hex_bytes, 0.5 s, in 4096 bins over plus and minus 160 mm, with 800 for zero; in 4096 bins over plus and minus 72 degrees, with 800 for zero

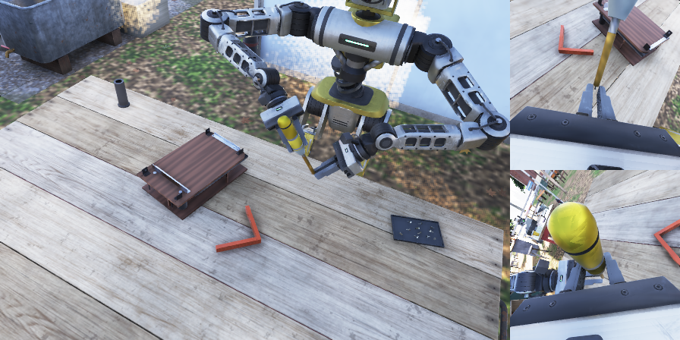R 153 664 784, 43 51 -74, -85 50 -15, 34. L 233 775 792, -74 67 -5, -7 0 100, 10. Base. Camera 921, 4 70 71, 100 -6 0

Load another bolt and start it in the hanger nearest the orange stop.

88F9637777888157F1C8E7317B271081579F6ADEBB800800800
